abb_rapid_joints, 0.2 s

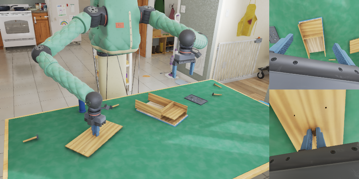R joints 59 54 -76 81 -106 75 -97, 825 -483 25, -1 0 -100, 84 55 0, 12. L joints 74 21 -66 82 72 -104 55, 888 26 320, 0 0 -100, 0 -100 0, 110. Torso joints 763. Base. Camera 1829 -774 766, -81 42 -42, 45 89 2
T_ROB_R: MoveAbsJ [58.7,54.4,-76.5,80.8,-106.3,75.0,-96.7], vmax, fine, tool0;
T_ROB_R: g_MoveTo 11.9;
T_ROB_L: MoveAbsJ [73.8,21.5,-66.5,82.3,71.7,-104.3,55.3], vmax, fine, tool0;
T_ROB_L: g_MoveTo 110.0;
Set_torso [763.4];
Set_base [0.0,0.0,0.0];

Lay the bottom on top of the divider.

T_ROB_R: g_MoveTo 0.0;
Set_base [0.0,-0.1,0.0];
